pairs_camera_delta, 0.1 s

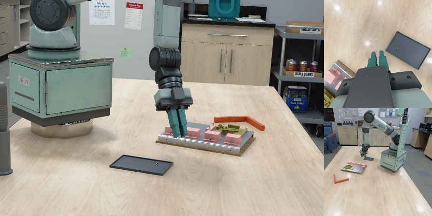R 49 66 1478, 18 93 -33, -93 5 -38, 11. Camera 502, 4 -97 -24

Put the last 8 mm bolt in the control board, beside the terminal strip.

position x=-26 y=+7 z=-20 rotation rx=-7.4 ry=+15.3 rz=+2.2
